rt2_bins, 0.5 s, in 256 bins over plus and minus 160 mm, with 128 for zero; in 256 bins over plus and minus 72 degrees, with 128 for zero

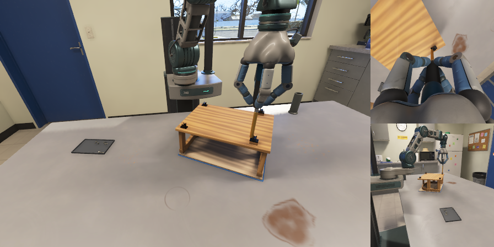R 644 114 274, 0 0 -100, 92 -38 0, 18, tips 0 -18 155, 19 0 155, 0 18 155, -19 0 155. Base. Camera 1024 -125 448, -86 10 -51, 14 99 -4

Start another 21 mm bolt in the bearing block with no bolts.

0 130 130 128 128 128 128 251 128 128 128 128 128 128 128 128 128 128 128 128 128 128 128
